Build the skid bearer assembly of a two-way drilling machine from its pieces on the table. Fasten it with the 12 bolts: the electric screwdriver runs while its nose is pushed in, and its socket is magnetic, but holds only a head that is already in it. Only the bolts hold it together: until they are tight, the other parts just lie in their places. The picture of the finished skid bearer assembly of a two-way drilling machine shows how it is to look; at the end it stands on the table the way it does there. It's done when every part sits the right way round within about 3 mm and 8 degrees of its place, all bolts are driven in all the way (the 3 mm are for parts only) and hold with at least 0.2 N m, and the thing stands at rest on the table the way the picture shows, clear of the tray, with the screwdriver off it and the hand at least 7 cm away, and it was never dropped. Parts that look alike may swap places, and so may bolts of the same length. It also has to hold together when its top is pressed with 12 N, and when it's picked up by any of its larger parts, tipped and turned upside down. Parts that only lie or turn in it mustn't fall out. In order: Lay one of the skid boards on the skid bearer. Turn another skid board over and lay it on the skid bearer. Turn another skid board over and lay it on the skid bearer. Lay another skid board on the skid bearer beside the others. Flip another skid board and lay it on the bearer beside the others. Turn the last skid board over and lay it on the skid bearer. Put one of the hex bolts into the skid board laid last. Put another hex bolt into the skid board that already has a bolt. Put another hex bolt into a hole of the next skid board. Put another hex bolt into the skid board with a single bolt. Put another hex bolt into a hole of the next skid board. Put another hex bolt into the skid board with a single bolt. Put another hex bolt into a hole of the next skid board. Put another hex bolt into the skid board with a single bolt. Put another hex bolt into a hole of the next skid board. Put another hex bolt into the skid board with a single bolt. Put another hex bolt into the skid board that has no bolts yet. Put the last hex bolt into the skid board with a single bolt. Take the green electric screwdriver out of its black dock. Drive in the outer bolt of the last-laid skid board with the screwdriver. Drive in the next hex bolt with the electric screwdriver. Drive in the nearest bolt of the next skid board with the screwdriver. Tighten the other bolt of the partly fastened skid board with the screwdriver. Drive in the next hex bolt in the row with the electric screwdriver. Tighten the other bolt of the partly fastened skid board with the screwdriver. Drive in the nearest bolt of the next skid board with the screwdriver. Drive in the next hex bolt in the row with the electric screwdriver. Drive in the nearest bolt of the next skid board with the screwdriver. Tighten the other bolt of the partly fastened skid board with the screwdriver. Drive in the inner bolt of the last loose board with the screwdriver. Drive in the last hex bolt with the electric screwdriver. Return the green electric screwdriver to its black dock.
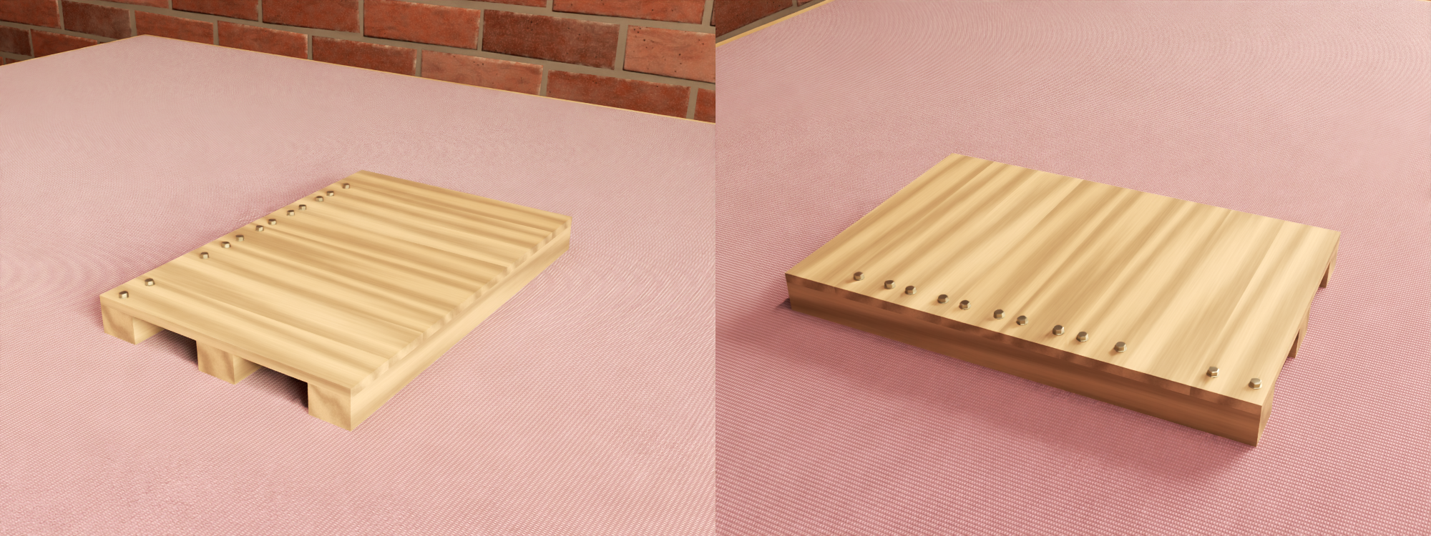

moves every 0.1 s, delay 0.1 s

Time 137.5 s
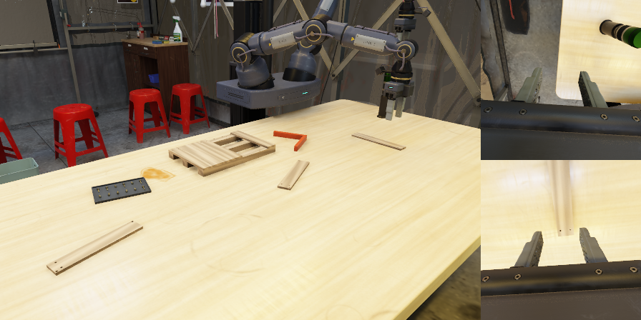C523 R633595559499600500579501562052e567521600 L684548684500600501422500437052e618468722

R499508500
R499505500
hold
hold
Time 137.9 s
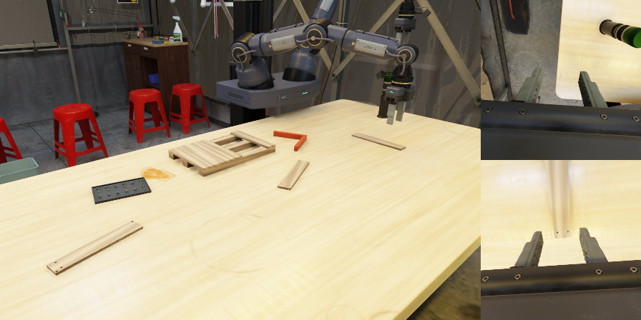C523 R634598559500600500578500563052e569525600 L683548684500600501422500437052e618468722

hold
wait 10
R498500501
hold
hold
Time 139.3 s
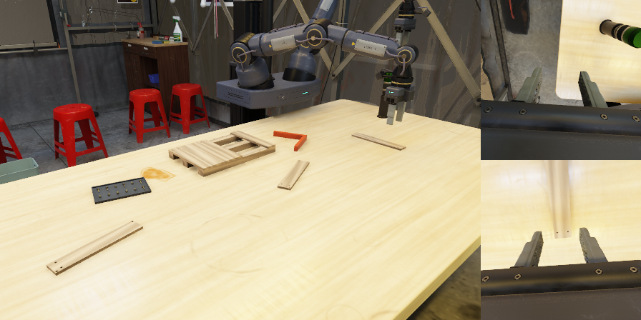C523 R634598559500600500578500563052e569525600 L683548684499600501422500437052e619468722

R498501501
R497507502
R497516503
R496526504
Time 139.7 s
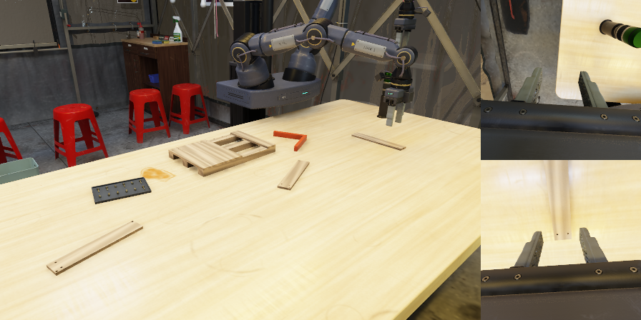C523 R633600559500600500578500563052e568524600 L683548684499600501422500437052e619468722

R496533505
R496534505499500499500
R497530505
R497521503
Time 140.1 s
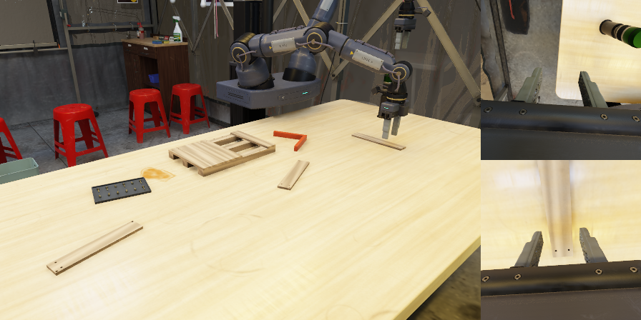C523 R632614561500600500578500563052e569528599 L684548684499600501422500437052e619468722

R498514501
R498507500
R499503500
hold
